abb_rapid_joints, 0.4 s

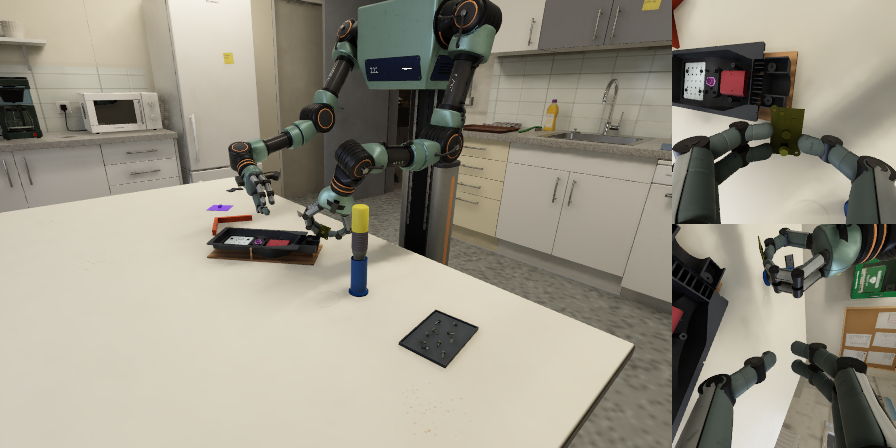R joints 30 -4 48 64 -74 -96, 594 13 927, 15 90 -41, 7 40 91, 15, tips 0 -17 145, 12 16 146, -12 15 146. L joints 10 -2 84 23 -89 -45, 493 124 857, 7 -44 -90, -68 64 -37, 24, tips 0 22 129, 12 -18 131, -12 -19 131. Torso joints 834. Base. Camera 1036 856 1221, -59 -73 -35, -78 63 0
T_ROB_R: MoveAbsJ [29.6,-4.1,48.2,64.5,-73.7,-96.2], vmax, fine, tool0;
T_ROB_R: g_MoveTo 15.4;
T_ROB_R: Set_thumb [0.0,-17.0,145.4];
T_ROB_R: Set_index [11.5,15.5,146.1];
T_ROB_R: Set_middle [-11.5,15.4,146.3];
T_ROB_L: MoveAbsJ [10.2,-2.0,84.3,23.2,-89.4,-45.2], vmax, fine, tool0;
T_ROB_L: g_MoveTo 23.8;
T_ROB_L: Set_thumb [0.0,22.3,129.5];
T_ROB_L: Set_index [11.5,-18.4,130.8];
T_ROB_L: Set_middle [-11.5,-18.7,130.7];
Set_torso [833.8];
Set_base [0.0,0.0,0.0];

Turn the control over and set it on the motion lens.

T_ROB_R: g_MoveTo 15.8;
T_ROB_R: Set_thumb [0.0,-17.0,145.5];
T_ROB_R: Set_index [11.5,15.9,146.2];
T_ROB_R: Set_middle [-11.5,15.8,146.4];
T_ROB_L: MoveAbsJ [17.2,-3.0,76.2,22.4,-89.9,-36.2], vmax, fine, tool0;
T_ROB_L: g_MoveTo 21.1;
T_ROB_L: Set_thumb [0.0,20.9,128.6];
T_ROB_L: Set_index [11.5,-17.0,130.3];
T_ROB_L: Set_middle [-11.5,-17.4,130.4];
